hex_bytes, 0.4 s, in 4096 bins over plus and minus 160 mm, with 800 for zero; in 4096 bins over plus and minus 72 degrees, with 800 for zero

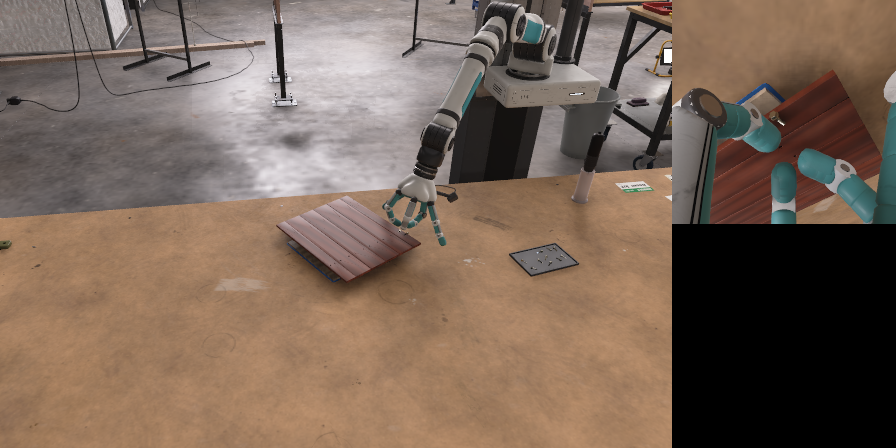R 180 806 1173, -31 91 -26, -72 -41 -57, 19, tips 0 -18 132, 109 -35 133, 11 15 133, -10 14 133, -112 -37 129. Base. Camera 864, 0 56 83, 100 0 0

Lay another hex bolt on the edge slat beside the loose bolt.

88B7EA7428207FC795ED980083E7DB7E18038207D97CF7D982C7C97D782F815830800800800
